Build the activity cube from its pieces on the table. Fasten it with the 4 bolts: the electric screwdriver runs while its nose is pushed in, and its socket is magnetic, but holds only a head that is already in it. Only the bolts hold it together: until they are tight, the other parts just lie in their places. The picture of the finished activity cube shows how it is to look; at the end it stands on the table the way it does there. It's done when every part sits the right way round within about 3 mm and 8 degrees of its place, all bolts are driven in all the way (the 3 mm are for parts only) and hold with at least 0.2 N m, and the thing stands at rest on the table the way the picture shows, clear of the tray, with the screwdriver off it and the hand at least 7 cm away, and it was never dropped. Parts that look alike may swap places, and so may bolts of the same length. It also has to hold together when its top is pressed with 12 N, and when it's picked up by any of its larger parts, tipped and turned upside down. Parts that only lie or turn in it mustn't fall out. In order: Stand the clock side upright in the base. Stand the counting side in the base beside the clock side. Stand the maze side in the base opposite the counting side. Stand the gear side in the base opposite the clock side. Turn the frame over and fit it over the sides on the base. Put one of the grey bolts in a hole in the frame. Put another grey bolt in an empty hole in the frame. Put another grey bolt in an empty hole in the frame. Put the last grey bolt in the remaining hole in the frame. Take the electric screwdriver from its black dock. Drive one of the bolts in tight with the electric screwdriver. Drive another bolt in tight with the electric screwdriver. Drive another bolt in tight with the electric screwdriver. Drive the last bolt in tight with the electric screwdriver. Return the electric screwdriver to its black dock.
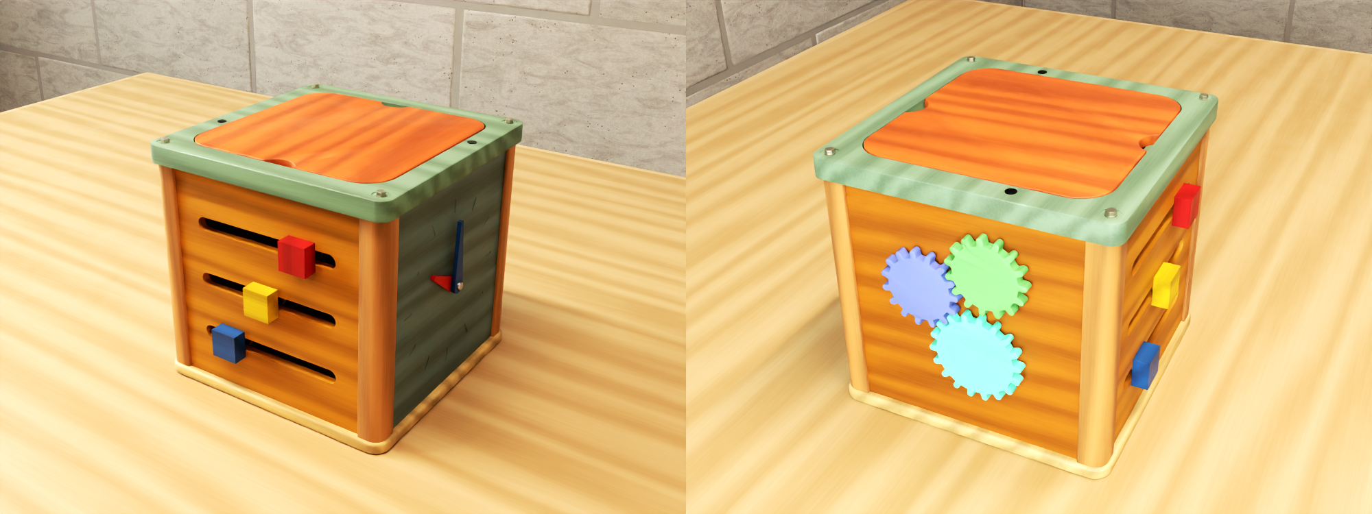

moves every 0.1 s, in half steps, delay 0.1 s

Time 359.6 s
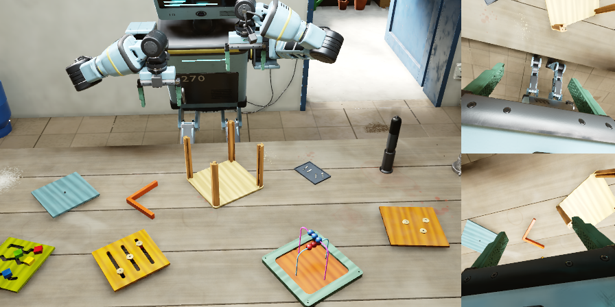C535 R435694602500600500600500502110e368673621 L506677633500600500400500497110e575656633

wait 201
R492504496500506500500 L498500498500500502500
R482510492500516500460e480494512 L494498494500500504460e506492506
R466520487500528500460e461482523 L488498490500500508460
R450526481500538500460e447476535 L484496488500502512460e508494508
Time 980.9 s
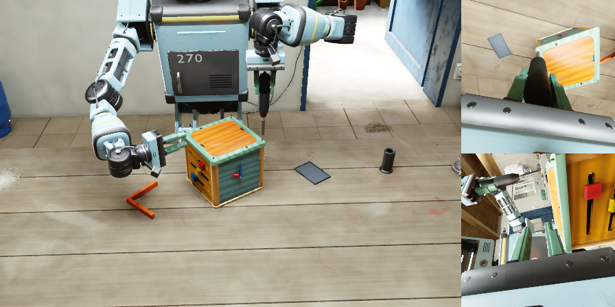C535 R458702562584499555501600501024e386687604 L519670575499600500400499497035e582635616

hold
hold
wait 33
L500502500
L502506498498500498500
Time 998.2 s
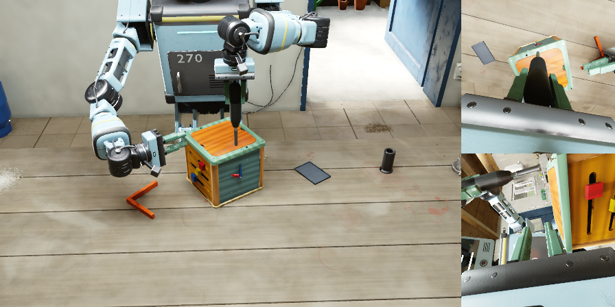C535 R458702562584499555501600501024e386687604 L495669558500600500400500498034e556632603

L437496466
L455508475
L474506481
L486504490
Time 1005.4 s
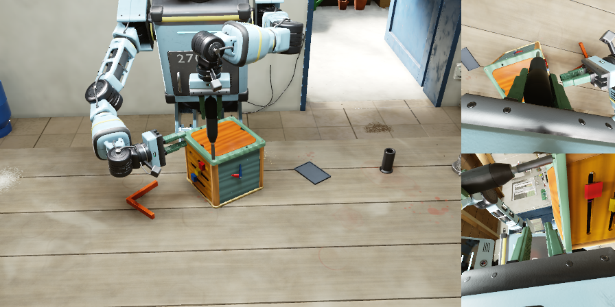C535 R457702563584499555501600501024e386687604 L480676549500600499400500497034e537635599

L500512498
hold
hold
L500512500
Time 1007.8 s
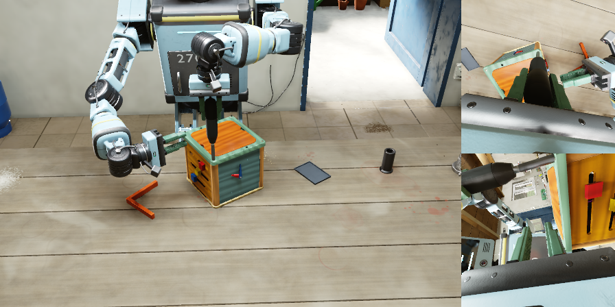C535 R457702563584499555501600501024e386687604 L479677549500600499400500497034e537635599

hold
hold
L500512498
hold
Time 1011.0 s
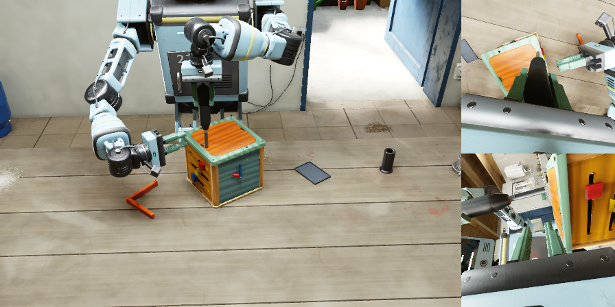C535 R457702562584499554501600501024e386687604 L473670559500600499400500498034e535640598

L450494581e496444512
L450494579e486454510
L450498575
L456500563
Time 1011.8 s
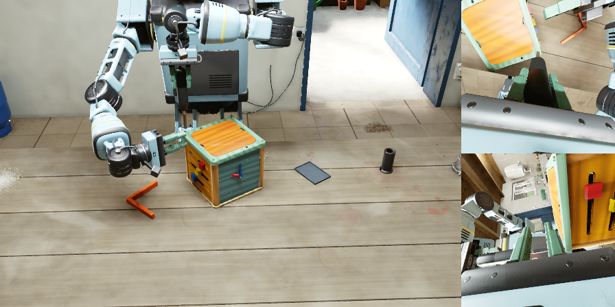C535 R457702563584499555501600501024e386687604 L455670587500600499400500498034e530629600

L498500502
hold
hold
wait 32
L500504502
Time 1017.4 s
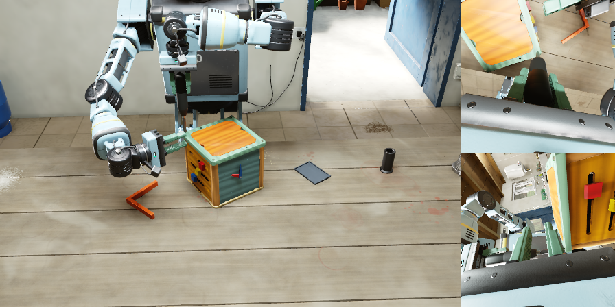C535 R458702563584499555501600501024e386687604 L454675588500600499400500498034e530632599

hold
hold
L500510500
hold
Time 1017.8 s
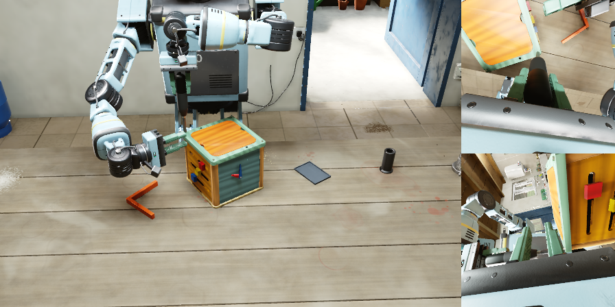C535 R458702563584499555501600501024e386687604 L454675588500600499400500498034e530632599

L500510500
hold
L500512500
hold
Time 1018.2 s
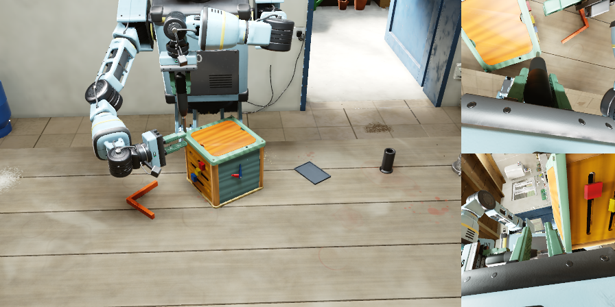C535 R458702563584499555501600501024e386687604 L454675588500600499400500498034e530632599

hold
L500510498
hold
L500510500
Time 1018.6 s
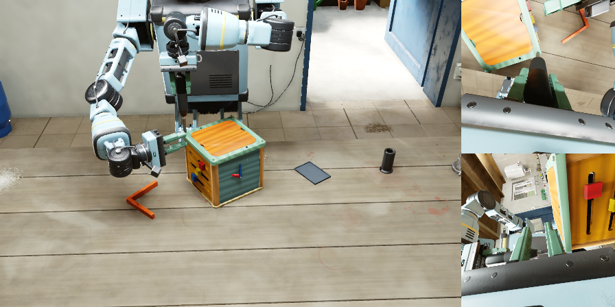C535 R458702563584499555501600501024e386687604 L454676588500600499400500497034e530632599

hold
L500510500
hold
L500512500
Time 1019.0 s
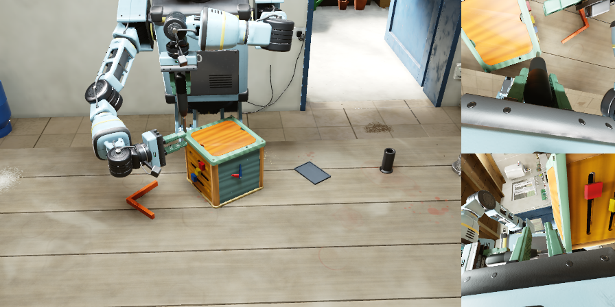C535 R458702563584499555501600501024e386687604 L454676588500600499400500498034e530632599

hold
hold
hold
hold
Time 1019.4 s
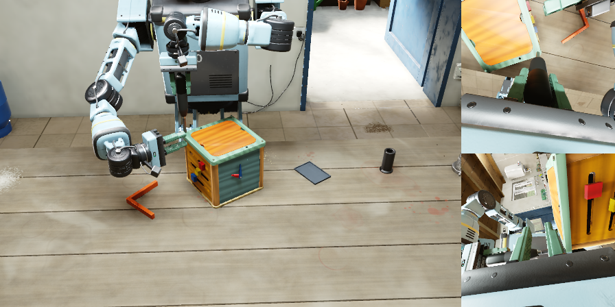C535 R457702563584499555501600501024e386687604 L454676588500600499400500497034e530633599

hold
hold
hold
hold
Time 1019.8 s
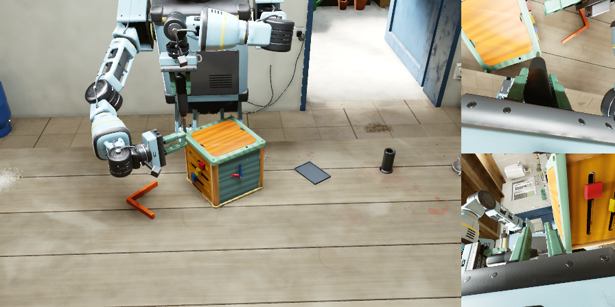C535 R458702563584499555501600501024e386687604 L454676588500600499400500498034e530633599

hold
hold
L500512500
hold
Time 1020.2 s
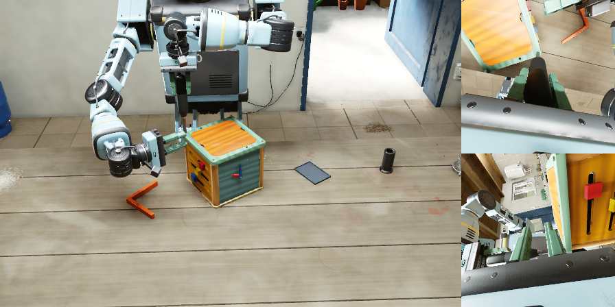C535 R458702563584499555501600501024e386687604 L454676588500600499400500498034e530633599

hold
hold
hold
hold
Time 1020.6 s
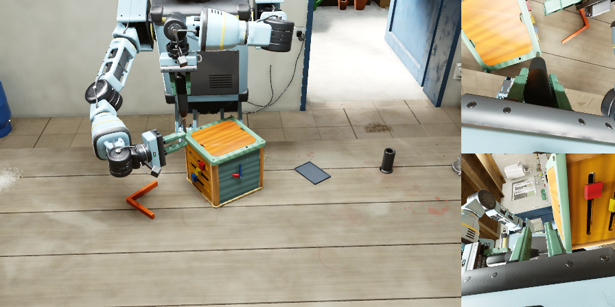C535 R457702563584499555501600501024e386687604 L454676588500600499400500498034e530633599

hold
hold
L500512500
hold
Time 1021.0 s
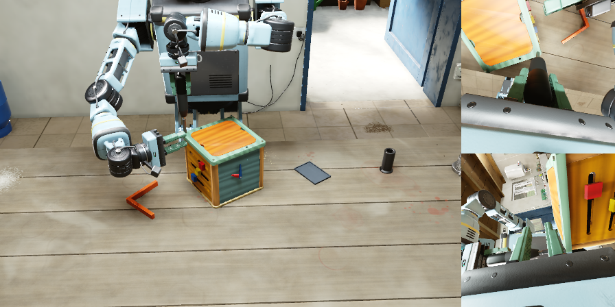C535 R458702563584499555501600501024e386687604 L454676588500600499400500498034e530633599

hold
hold
hold
hold
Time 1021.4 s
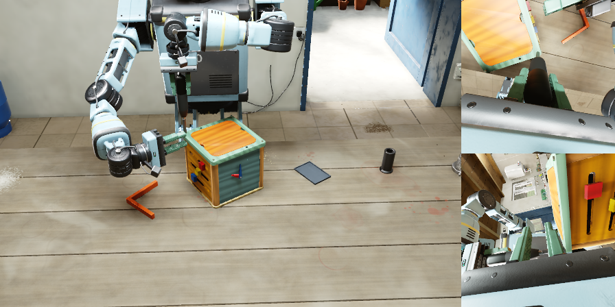C535 R457702563584499555501600501024e386687604 L454676588500600499400500498034e530633599

hold
hold
L500512498
hold
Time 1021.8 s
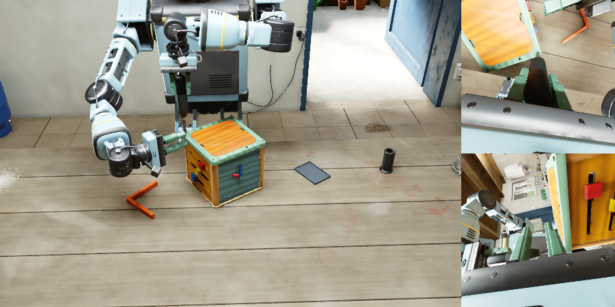C535 R458702563584499555501600501024e386687604 L454676588500600499400500498034e530633599

hold
hold
hold
L500512500
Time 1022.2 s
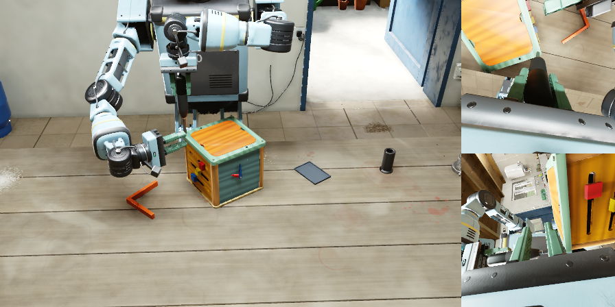C535 R458702563584499555501600501024e386687604 L454677588500600499400500498034e530633599

hold
hold
hold
hold
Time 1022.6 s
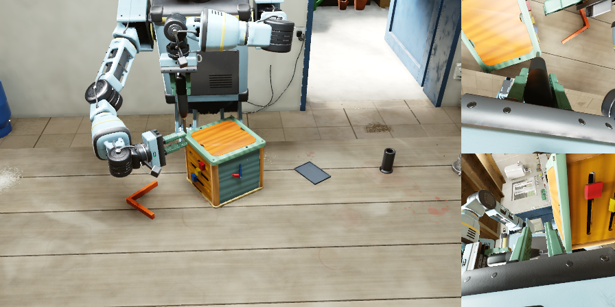C535 R458702563584499555501600501024e386687604 L454677588500600499400500497034e530633599

hold
hold
hold
Le452678487
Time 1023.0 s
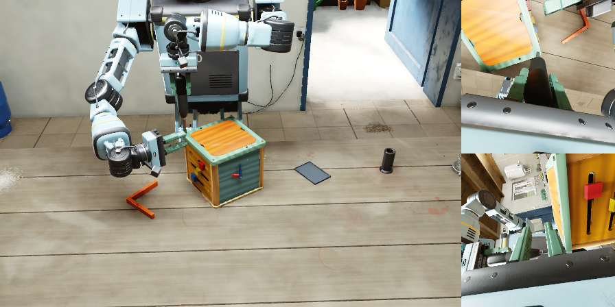C535 R457702563584499555501600501024e386687604 L454677588500600499400500497034e530633599

hold
hold
hold
hold
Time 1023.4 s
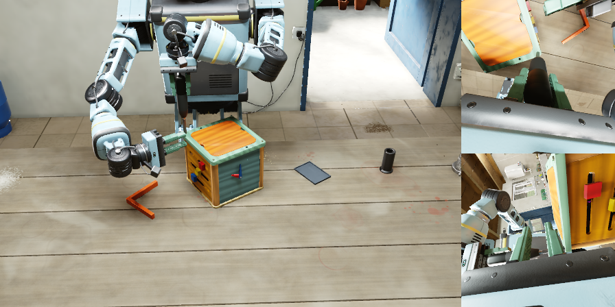C535 R457702563584499555501600501024e386687604 L454677588500600499400500498034e524654597

hold
hold
L500510500e504496498
L500508500
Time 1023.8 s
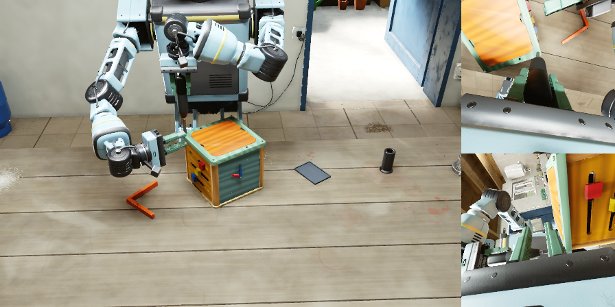C535 R457702563584499555501600501024e387687604 L454677588500600499400500498034e524654597

L500504500e506486500
L500496500
L500488500e504476500
L502484502e508468500
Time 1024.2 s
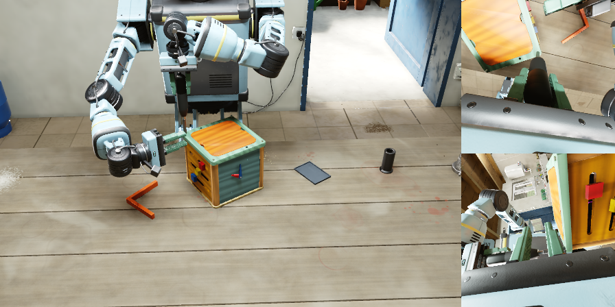C535 R457702563584499555501600501024e387686604 L454676588500600499400500498034e525651597

L512472508e518458500
L526468517e532452503
L541478525e552454505
L555482533e568448510
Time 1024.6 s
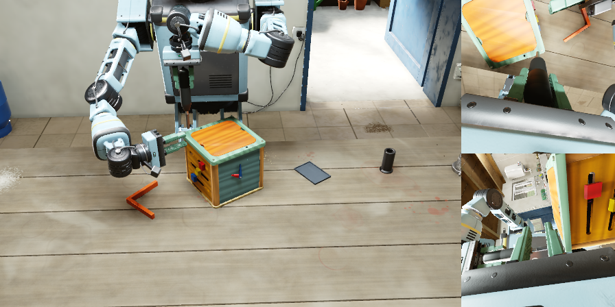C535 R457702563584499555501600501024e386687604 L458671591500600499400500498034e529643597

L569492542e584444516
L577498548e589450522
L579496552
L581496552
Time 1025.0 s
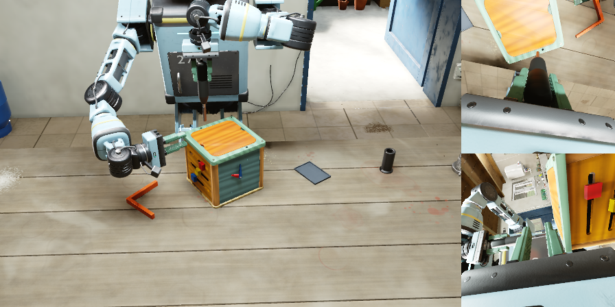C535 R458702563584499555501600501024e386687604 L473670600500600499400500498034e546632600

L577498550e575500526
L569500546
L555502537
L541506527
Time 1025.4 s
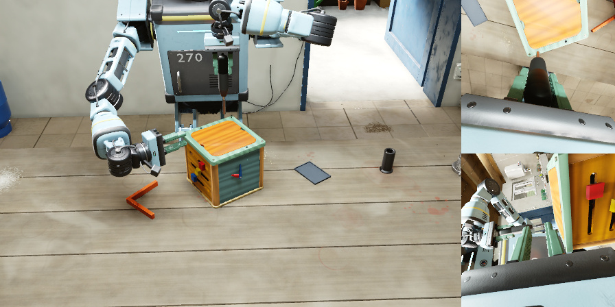C535 R457702562584499555501600500024e387686604 L489669611500600499400500498034e563631606

L524502515
L510502506
hold
L500498500
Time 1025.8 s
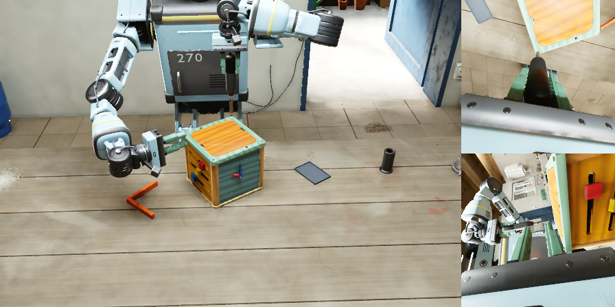C535 R457702563584499555501600501024e387686604 L494671614500600499400500498034e569633608

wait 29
L500500502
L500504502
L500506500
L500506500
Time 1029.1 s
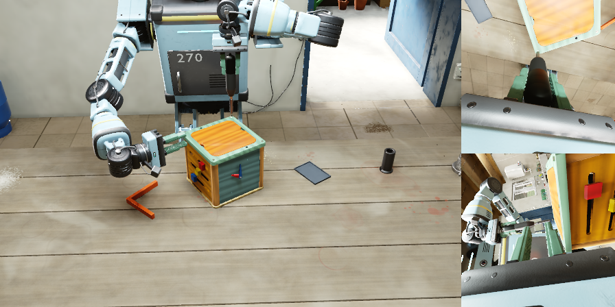C535 R457702563584499555501600501024e387686604 L493671614500600499400500498034e569633608

L500504502
L500502502
L500504500
L500506500
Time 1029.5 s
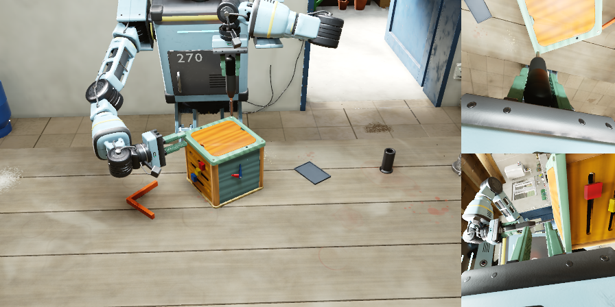C535 R457702563584499555501600501024e387686604 L493673614500600499400500498034e569634608

L500504500
L500502500
L500506500
hold
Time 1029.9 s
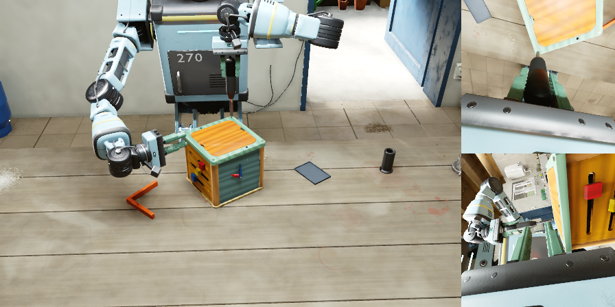C535 R457702563584499555501600501024e387686604 L493674614500600499400500498034e569635608

L500506500
L500508500
hold
hold
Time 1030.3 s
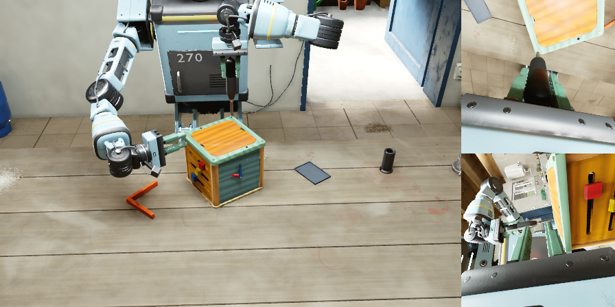C535 R458702563584499555501600501024e387686604 L494674614501600499400501497034e569635608

L500506500
L500508500
hold
L500506500
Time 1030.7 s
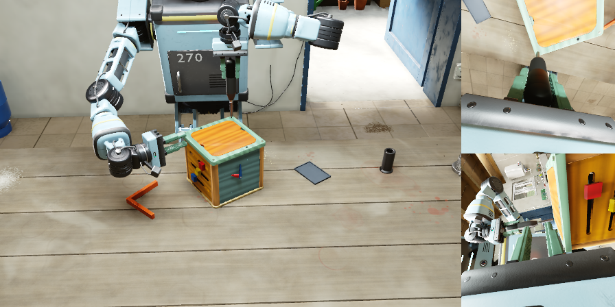C535 R458702563584499555501600501024e387686604 L493675614500600499400500497034e569635608

L500508500
L500508500500500500500
hold
hold
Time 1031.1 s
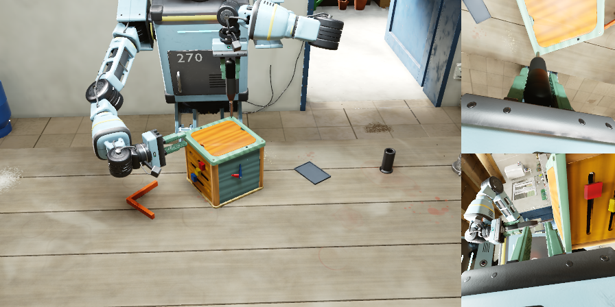C535 R457702563584499555501600501024e387686604 L493675614500600499400500497034e569635608

L500508500
hold
L502508500
hold
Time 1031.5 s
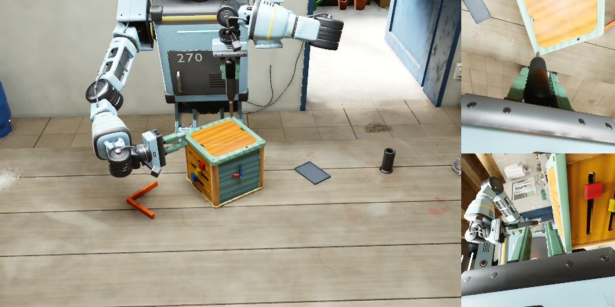C535 R457702563584499555501600501024e387686604 L493675614500600499400500497034e569636608

L500508500
hold
L500510500
hold
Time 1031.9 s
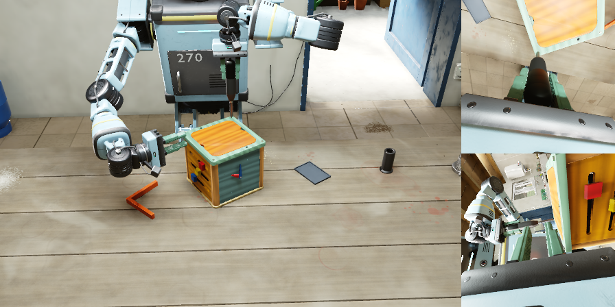C535 R457702563584499555501600501024e387686604 L493675614500600499400500497034e569636608

hold
hold
L500508500
hold
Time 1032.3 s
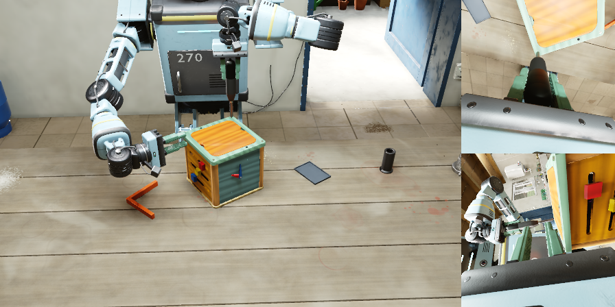C535 R457702563584499555501600501024e387686604 L493676614500600499400500497034e569636608

hold
L500508500
L502510500
hold
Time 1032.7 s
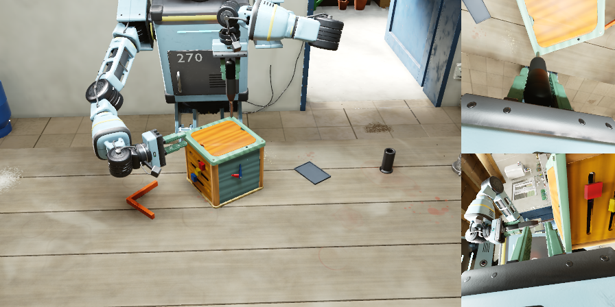C535 R457702563584499555501600501024e387686604 L493676614500600499400500497034e569636608

hold
L500508500
hold
L500510500
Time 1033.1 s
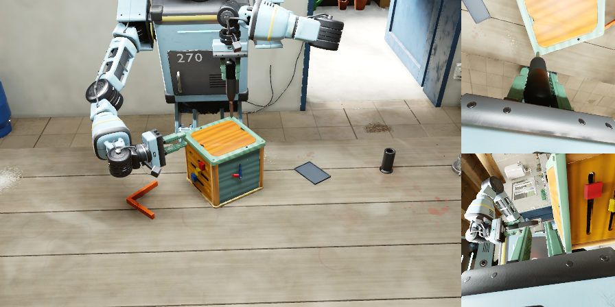C535 R457702563584499555501600501024e387686604 L493676614500600499400500497034e569636608

hold
hold
hold
hold
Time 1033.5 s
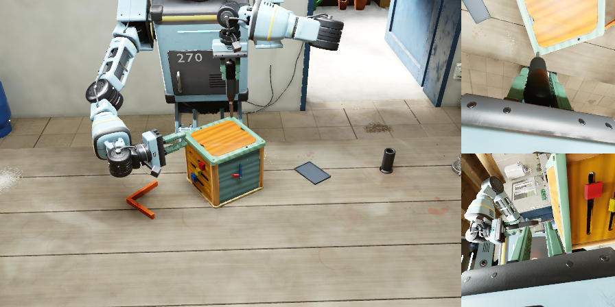C535 R457702563584499555501600501024e387686604 L493676614500600499400500497034e569636608

hold
hold
hold
hold
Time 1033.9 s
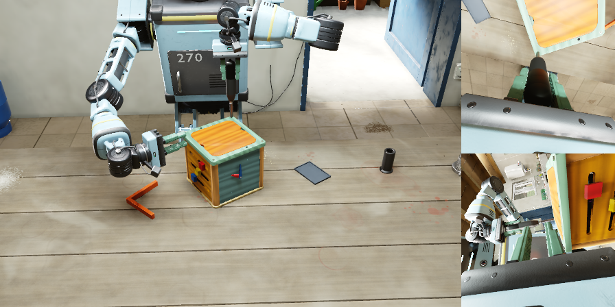C535 R457702563584499555501600501024e387686604 L493676614500600499400500497034e569636608

hold
L500510500
hold
hold
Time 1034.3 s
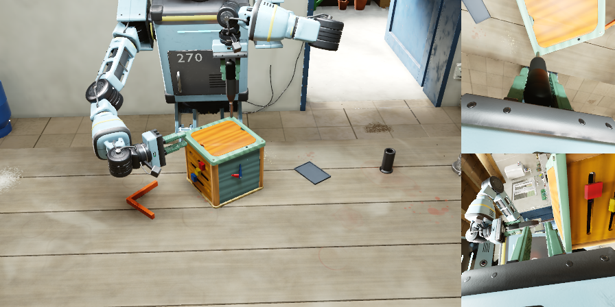C535 R457702563584499555501600501024e387686604 L493676614500600499400500497034e569636608

hold
hold
hold
hold
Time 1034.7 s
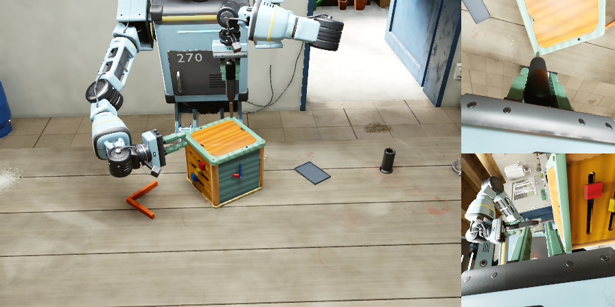C535 R457702563584499555501600501024e387686604 L493676614500600499400500497034e569636608

hold
hold
L500510500
hold
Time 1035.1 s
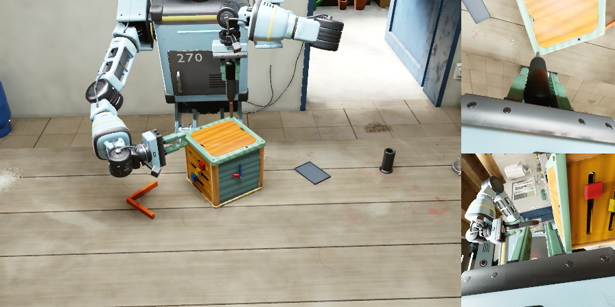C535 R457702563584499555501600501024e387686604 L493676614500600499400500497034e569636608

hold
hold
hold
hold
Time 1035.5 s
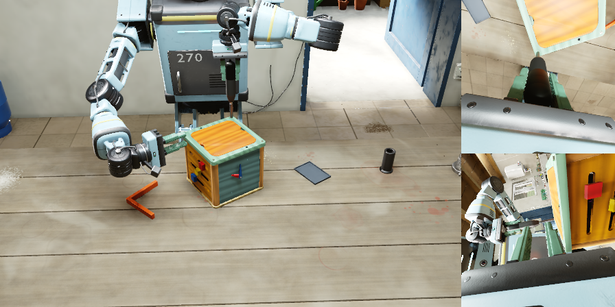C535 R457702563584499555501600501024e387686604 L493677614500600499400500497034e569636608

hold
hold
L502510500
hold
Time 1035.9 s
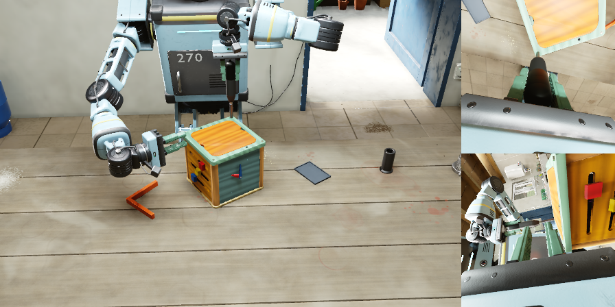C535 R457702563584499555501600501024e387686604 L493677614500600499400500497034e569636608

hold
hold
hold
hold
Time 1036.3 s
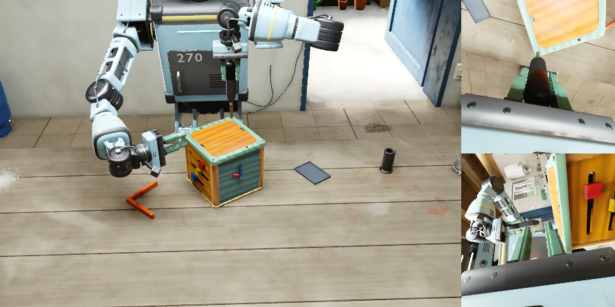C535 R457702563584499555501600501024e387686604 L494677614500600499400500497034e569637608

hold
Le477580477
hold
hold
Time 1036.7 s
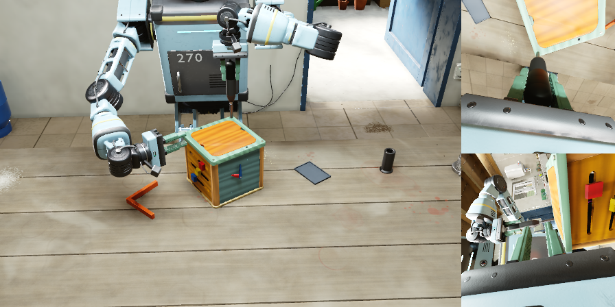C535 R458702563584499555501600501024e387687604 L493677614500600498400500498034e567642606

hold
hold
hold
hold
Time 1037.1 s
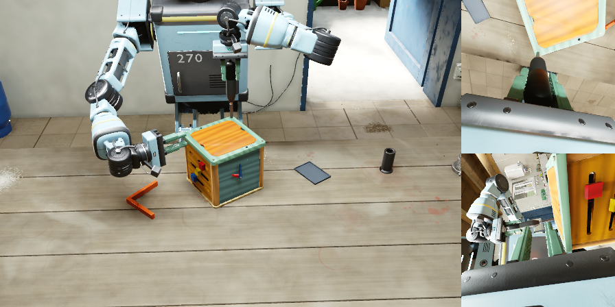C535 R457702563584499555501600501024e386687604 L494677614500600499400500497034e566646605

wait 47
L500508500
L500506500e504492502
L500502500e506482504
L500498502e506480504
